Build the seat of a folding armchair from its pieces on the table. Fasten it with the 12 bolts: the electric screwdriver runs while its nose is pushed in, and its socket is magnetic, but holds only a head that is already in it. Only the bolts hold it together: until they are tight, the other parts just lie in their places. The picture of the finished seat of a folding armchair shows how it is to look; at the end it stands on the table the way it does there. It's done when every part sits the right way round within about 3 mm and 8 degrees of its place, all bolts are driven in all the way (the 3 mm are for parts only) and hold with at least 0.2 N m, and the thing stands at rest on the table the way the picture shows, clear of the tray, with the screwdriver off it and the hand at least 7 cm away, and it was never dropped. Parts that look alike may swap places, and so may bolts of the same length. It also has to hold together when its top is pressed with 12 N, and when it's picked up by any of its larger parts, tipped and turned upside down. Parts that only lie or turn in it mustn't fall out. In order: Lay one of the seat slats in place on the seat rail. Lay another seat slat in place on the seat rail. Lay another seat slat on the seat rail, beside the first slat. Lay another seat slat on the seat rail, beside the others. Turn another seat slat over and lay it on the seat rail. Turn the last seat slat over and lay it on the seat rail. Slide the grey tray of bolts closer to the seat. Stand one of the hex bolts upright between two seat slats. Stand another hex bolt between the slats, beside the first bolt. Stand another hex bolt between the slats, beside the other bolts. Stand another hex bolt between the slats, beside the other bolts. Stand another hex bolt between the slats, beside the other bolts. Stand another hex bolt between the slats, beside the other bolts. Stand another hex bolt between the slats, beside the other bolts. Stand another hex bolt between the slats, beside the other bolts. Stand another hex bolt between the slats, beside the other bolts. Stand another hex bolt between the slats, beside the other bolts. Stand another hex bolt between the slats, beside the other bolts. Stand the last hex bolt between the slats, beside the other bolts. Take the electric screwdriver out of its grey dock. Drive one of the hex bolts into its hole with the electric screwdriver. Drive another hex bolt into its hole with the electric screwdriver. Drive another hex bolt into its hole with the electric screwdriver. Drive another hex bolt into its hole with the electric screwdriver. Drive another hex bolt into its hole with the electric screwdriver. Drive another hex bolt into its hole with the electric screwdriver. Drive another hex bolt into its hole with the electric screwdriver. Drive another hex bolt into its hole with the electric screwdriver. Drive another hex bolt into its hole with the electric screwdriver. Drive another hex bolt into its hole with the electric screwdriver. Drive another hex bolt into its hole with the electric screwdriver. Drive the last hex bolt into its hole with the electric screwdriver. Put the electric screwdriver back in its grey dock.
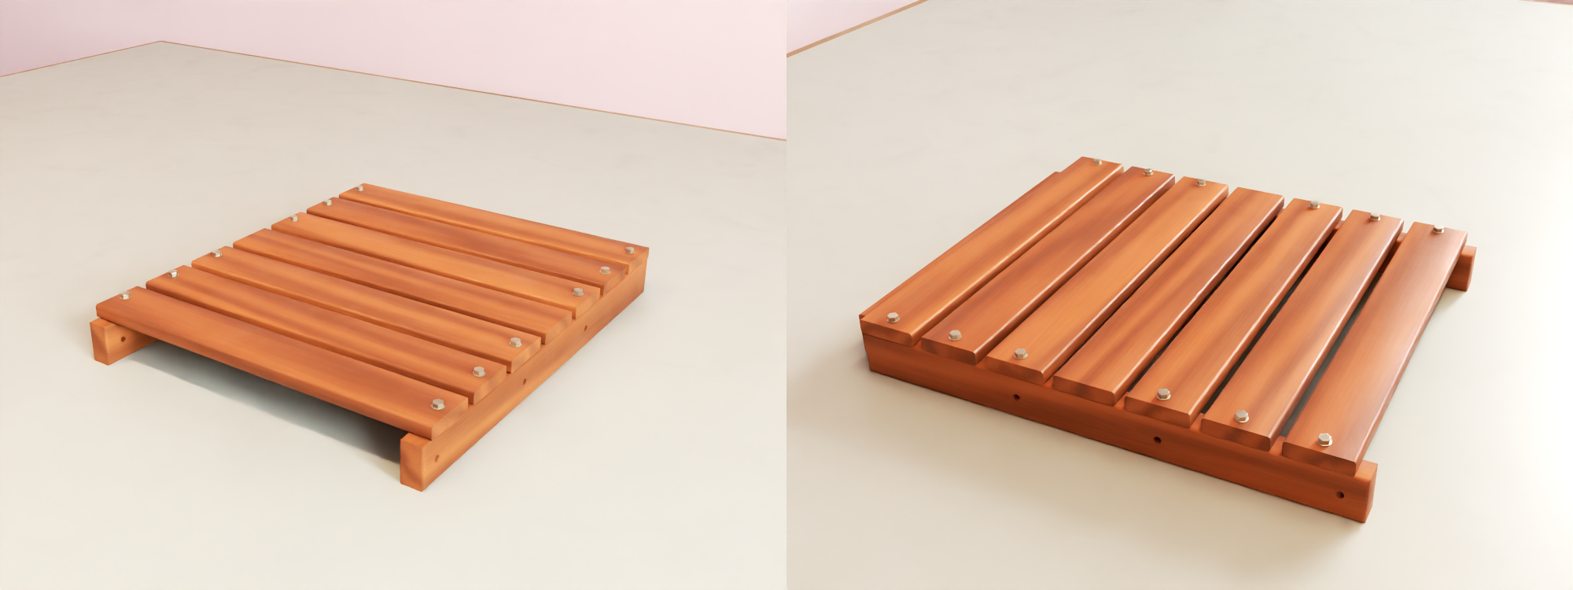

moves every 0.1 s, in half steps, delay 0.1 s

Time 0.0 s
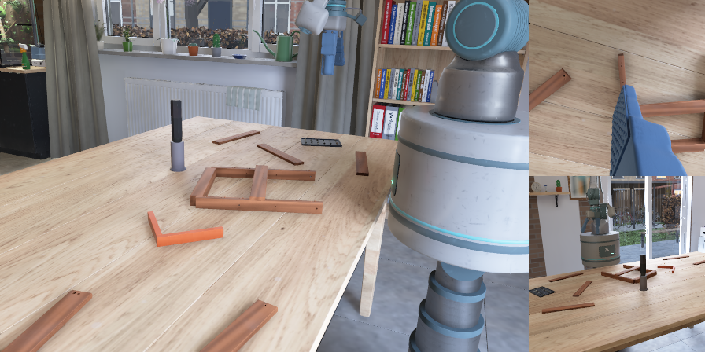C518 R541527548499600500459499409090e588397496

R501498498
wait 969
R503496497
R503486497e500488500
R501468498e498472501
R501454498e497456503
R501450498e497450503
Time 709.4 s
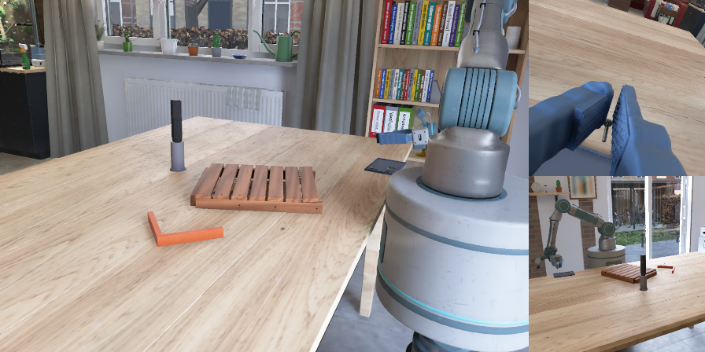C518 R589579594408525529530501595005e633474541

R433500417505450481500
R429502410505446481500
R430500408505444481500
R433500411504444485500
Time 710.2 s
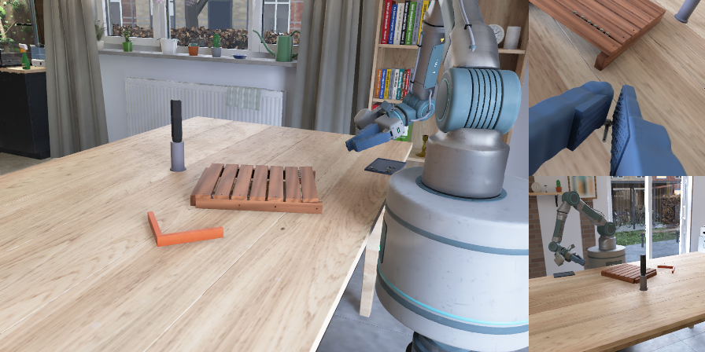C518 R559579558421547460453496588005e604464540

R438502415499444496500
R438500410497444497500
R436500410496444499500
R438500415494444500500
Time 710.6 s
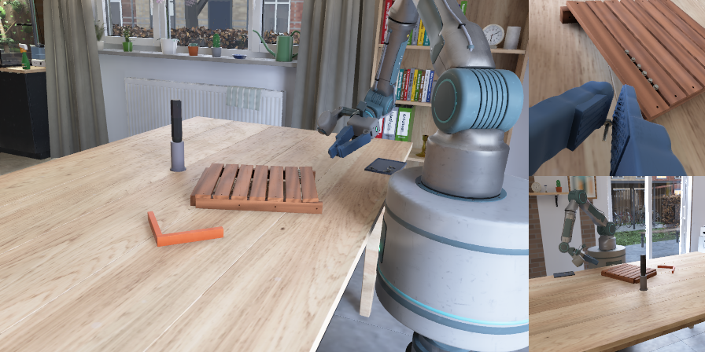C518 R544580538447549431420499560005e584465539

R441500421491446502500
R442500424489448503500
R443502428489450503500
R452508439491458504500
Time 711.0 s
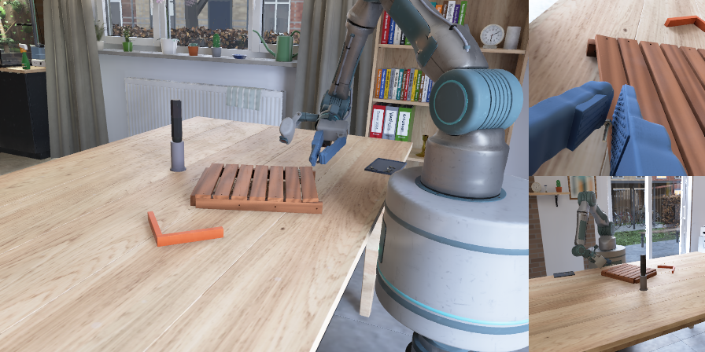C518 R531581521479543412403501523005e562471536

R465512453491468502500
R477514469493480502500
R486514482496490501500
R494512490498496501500
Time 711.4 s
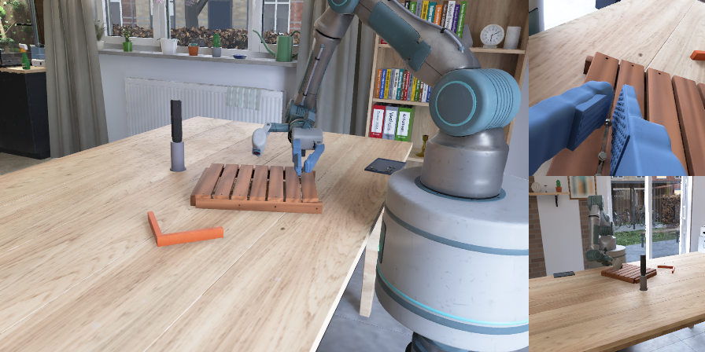C518 R524584513499538407400500501005e551478534

R499508496
hold
hold
hold
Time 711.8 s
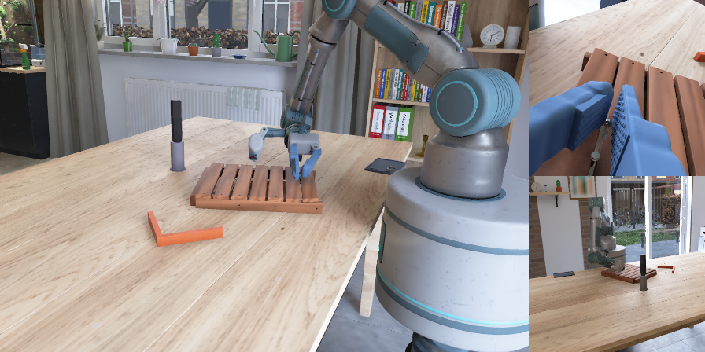C518 R523586512500537407400500500005e550479534

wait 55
R501500496
R501504496
R503506497
R502504499
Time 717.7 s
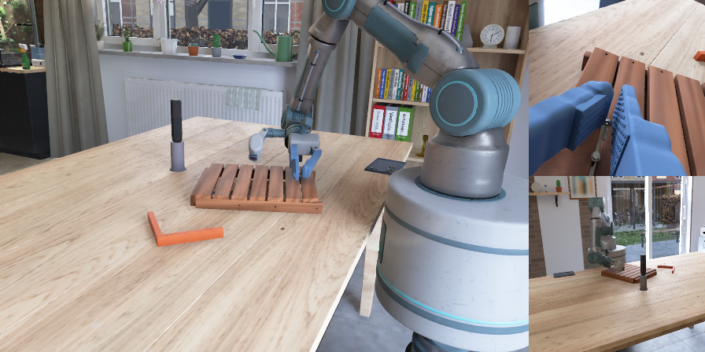C518 R523586512499537407400500500005e550480534

R502502499
hold
R501498498502500501503
hold
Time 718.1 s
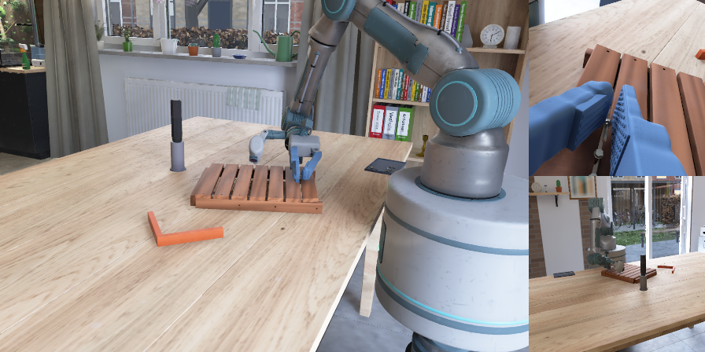C518 R524587512499537407400500500005e550480534

R501496496
R503494497
R502490499
R501488498
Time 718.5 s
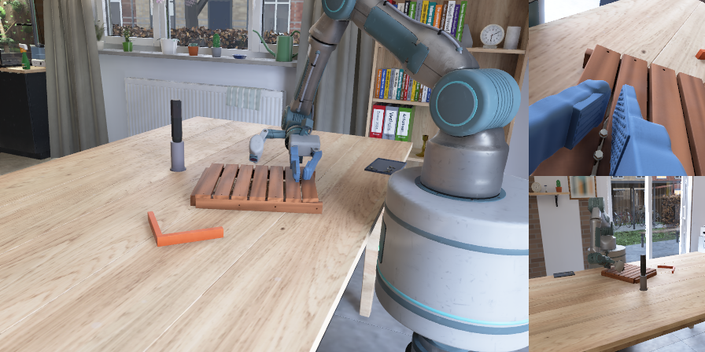C518 R524587512499538407400499500008e550479534

R501490498500500500514
hold
R501496498
hold
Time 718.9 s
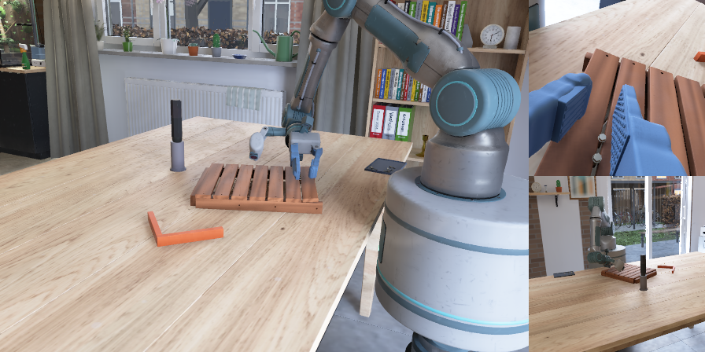C518 R524585512499538407400499500022e550478534

hold
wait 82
R501494496
R503488497
R506480502501502498500
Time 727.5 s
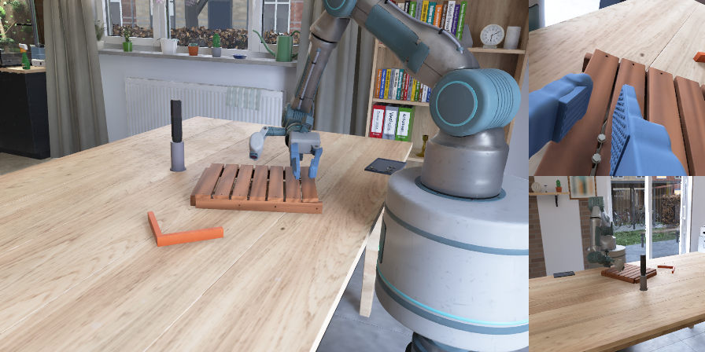C518 R524585512499538407400499500022e551477533

R512476508502508499500
R520476516506518500490
R531478529509528498500
R546482544509540496500
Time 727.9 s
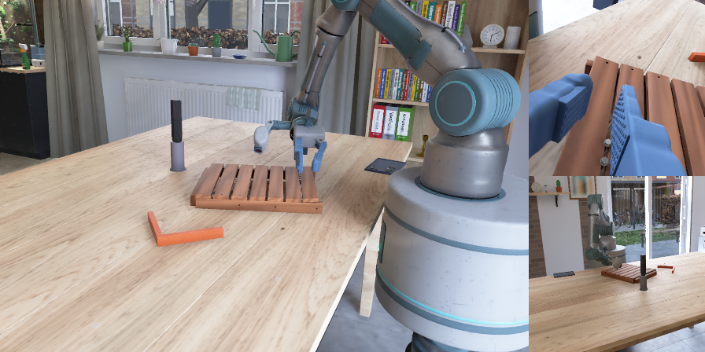C518 R527580515491541409401500510020e559471534

R561490558511552497500
R569496567513562499500
R572500572513566499500
R573502574509566498500
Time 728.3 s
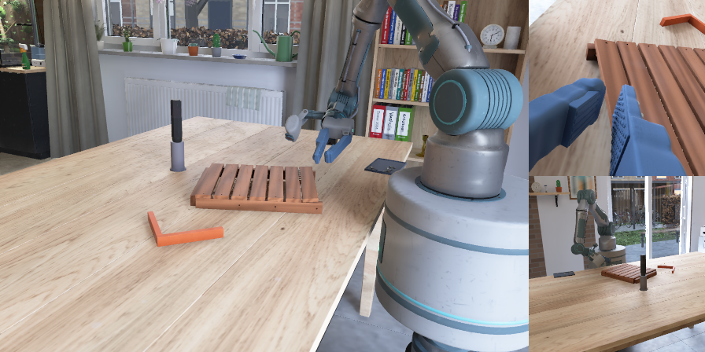C518 R540579529456548424413499550012e583463537

R572504570506562502500
R571504565503560503500
R571504565503560505500
R573504568500562508500
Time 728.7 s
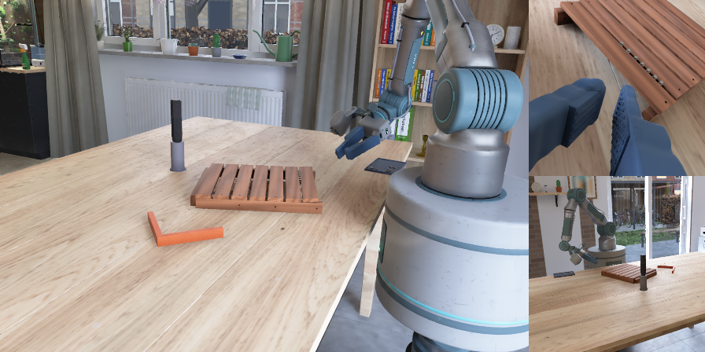C518 R556580545426549454446496584012e606461537

R576506571499564512500
R579504574498564514500
R579502574495564517500
R577500573494564521500
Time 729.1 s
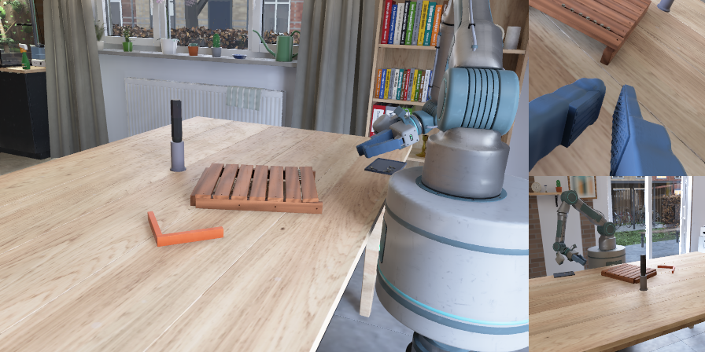C518 R574581561409540494492495600012e627466537

R576500571496560524500
R573502566498552522500
R561508556499544520500
R546516544497534518500
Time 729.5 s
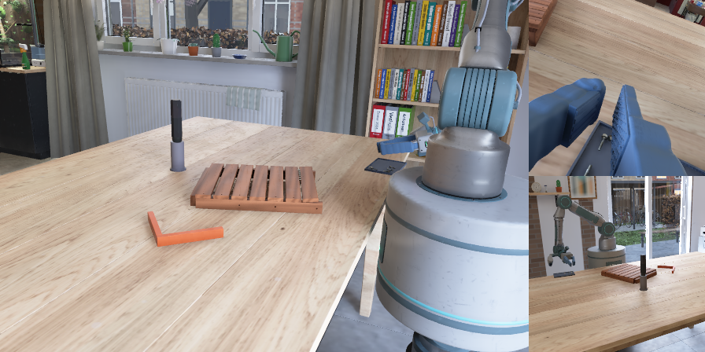C518 R590582576409525533534501594012e642474537

R531526531498524514500
R518532519500516508500
R508532508
R502528501
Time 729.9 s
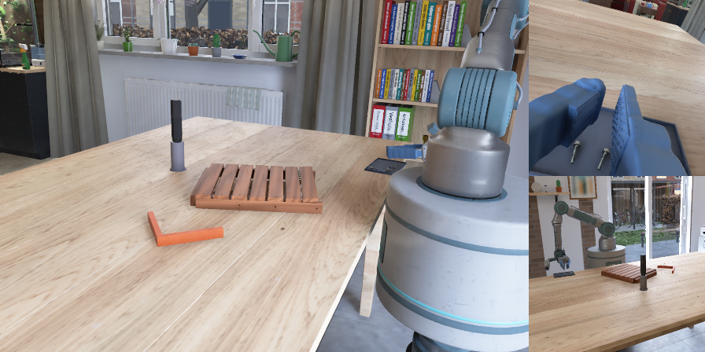C518 R597589582413518547548506587012e647484540

R501518498500502500500
R501510498
hold
hold
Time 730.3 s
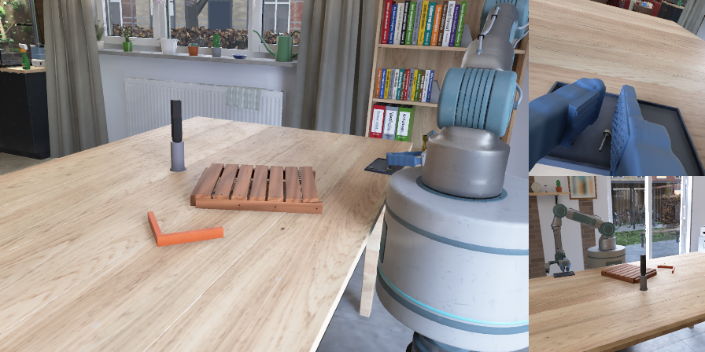C518 R597593582414518548549506587012e648487541

hold
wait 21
R501498498500498500503
R500500500
R501502502500496500500
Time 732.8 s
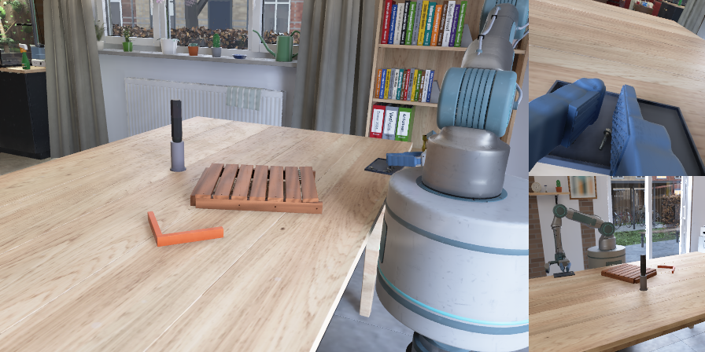C518 R597593582414518547549506587013e648487541

R499504502500496500495
R500504500
R500504500
R500504500
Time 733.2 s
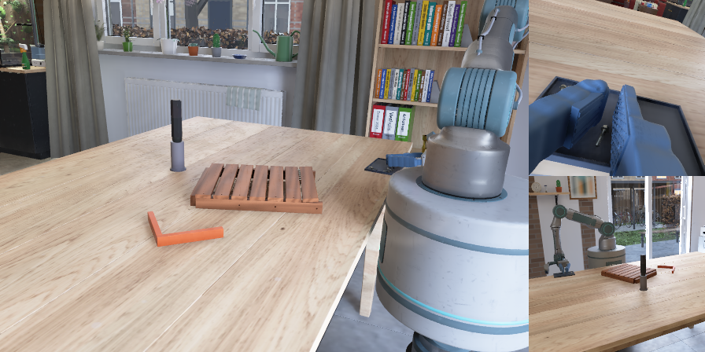C518 R597594582413518545547506588009e648489542

R500506500
R501506498
R501504498
R501504498
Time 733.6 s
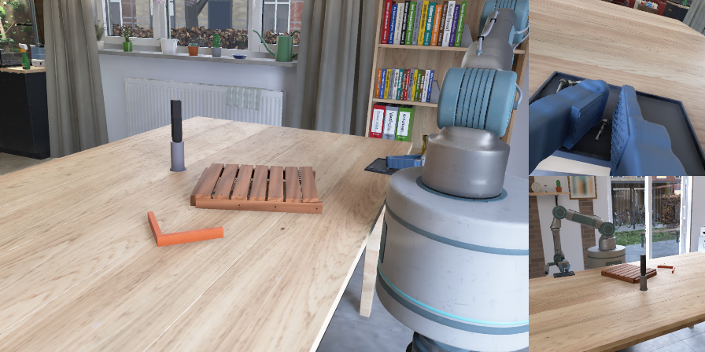C518 R597596583413518545547506588009e648490543

R501498498
hold
hold
hold
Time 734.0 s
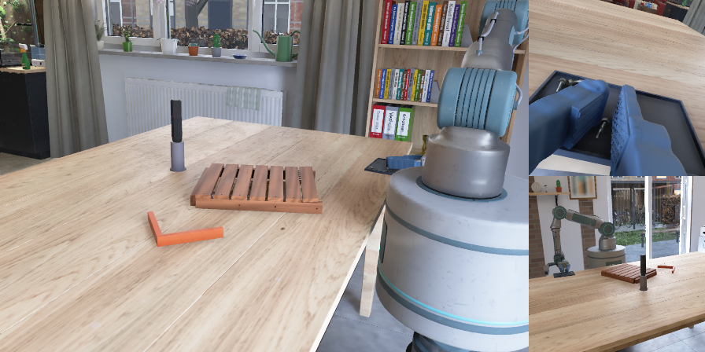C518 R597596583413518545547506588009e648490543

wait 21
R500498500500500500503
R500500500500500500503
R500502500500500500503
R501502498500502500496
hold
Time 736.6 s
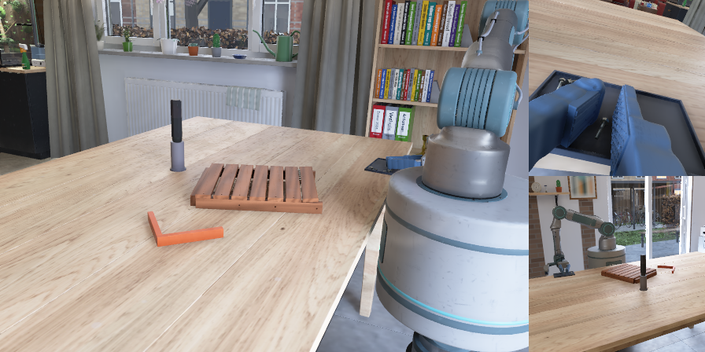C518 R598596583413518545547506588005e648490543

R501502498501500498500
hold
hold
hold
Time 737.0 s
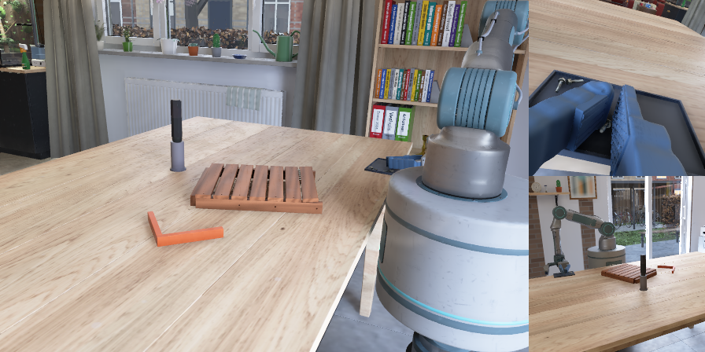C518 R598596583413518546547505588005e648490543

hold
hold
hold
hold
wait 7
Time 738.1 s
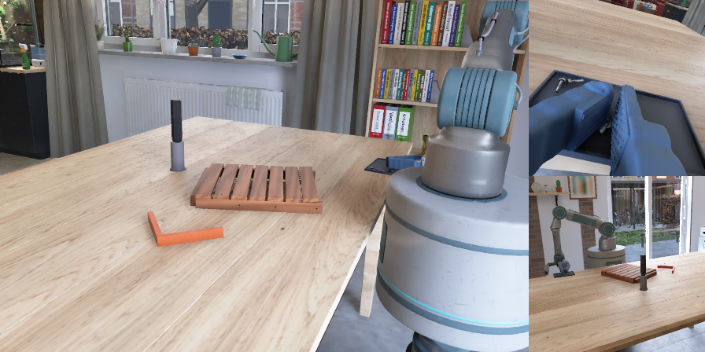C518 R598596583413518546547505588005e648490543

hold
hold
hold
hold
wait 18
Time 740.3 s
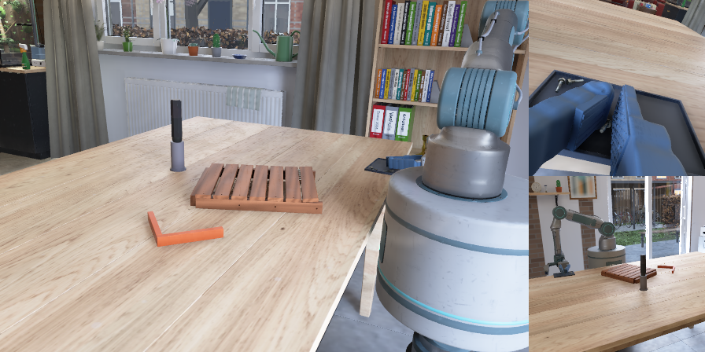C518 R598596583413518546547505588005e648490543

hold
hold
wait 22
R501500498
R500492500
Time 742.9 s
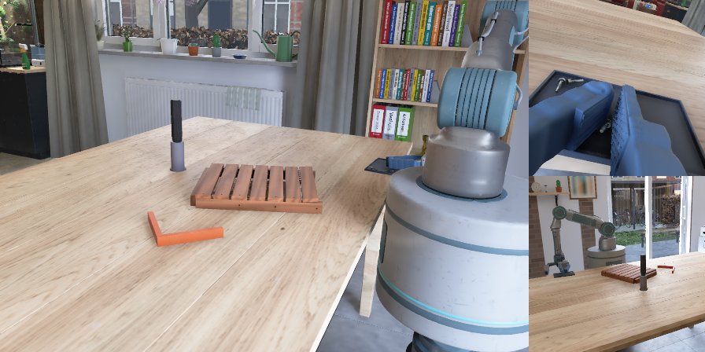C518 R598596583413518546547505588005e648490543

R501482498
R499464496
R494452492501496498500
R482448483502488492500
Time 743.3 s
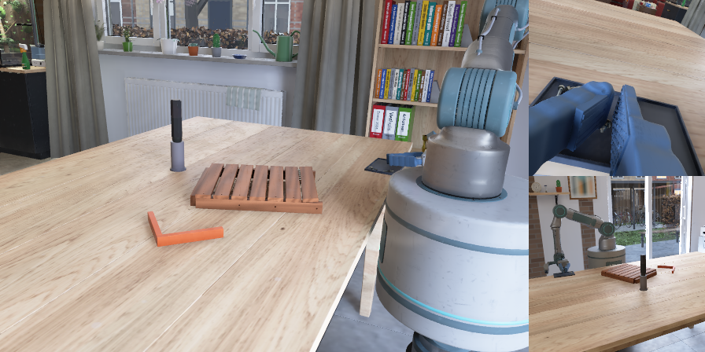C518 R597590583413518546547505588005e647484540

R467452470501478488500
R452464456503466482500
R439478442504454476500
R428490430507446475500
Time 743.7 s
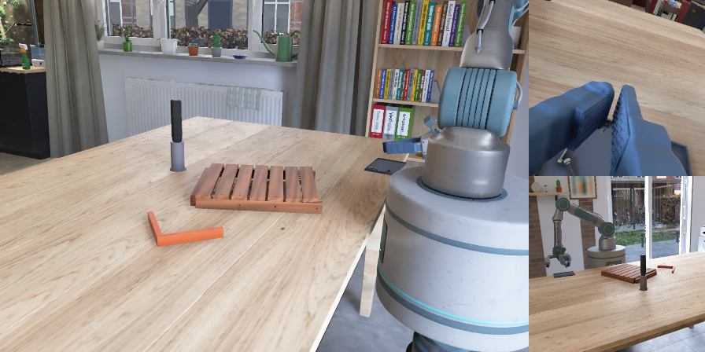C518 R589582575408528528529500596005e637471536

R422498421507440475500
R424502421504438476500
R428500424503438480500
R426500422505436483500
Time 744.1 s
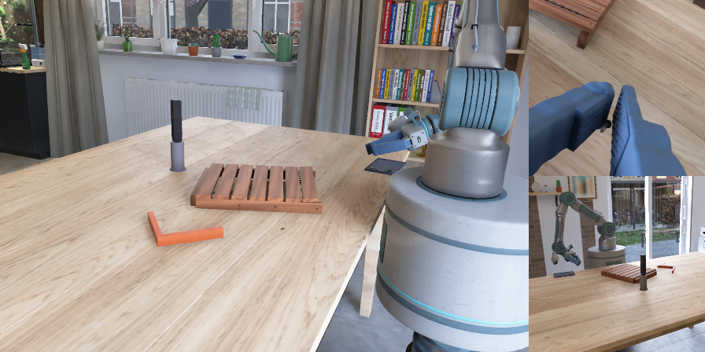C518 R573582559411544489485494599005e620463536

R427500418504434487500
R428500416501432488500
R431498419498432491500
R432496423497436495500
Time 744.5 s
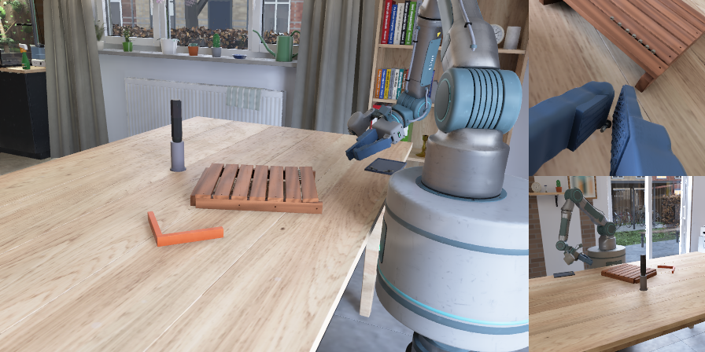C518 R556582542432553450439496579005e598461537

R433496428495438496500
R431496425492436498500
R430494423489434501500
R432494421485436502500
